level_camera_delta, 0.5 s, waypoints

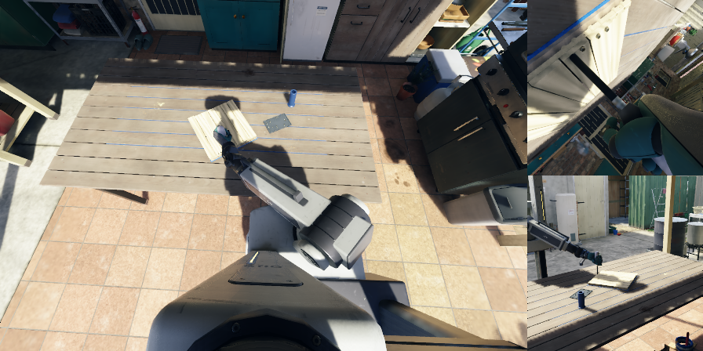R -185 746 556, 23 6 97, -95 21 22, 0, tips 35 65 102, 18 32 75, 5 29 74, -8 26 68, -19 27 69. Base. Camera 884, 0 93 36, 100 0 0

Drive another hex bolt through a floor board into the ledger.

R497499501500496500500t499501499i500500499m500500500r499502486l503500483 B500500500
